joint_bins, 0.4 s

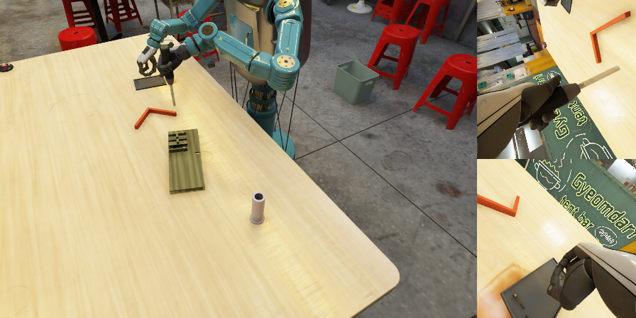R joints 33 36 -32 110 28 -72 31, 532 -205 43, 2 6 -100, 99 16 3, 0, tips 18 39 106, 20 51 108, 7 45 63. L joints 75 55 -64 125 23 -65 -12, 597 232 276, 78 46 -43, -49 87 5, 0, tips 68 -95 78, 21 -31 72, 5 -29 62. Torso joints 255. Base. Camera 839 1181 833, -36 -61 -71, -87 50 1

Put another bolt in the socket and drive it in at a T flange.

124 126 123 124 114 132 129 0 128 128 128 128 128 128 128 128 128 128 128 128 128 128 128 128 0 128 128 128 128 128 128 128 128 128 128 128 128 128
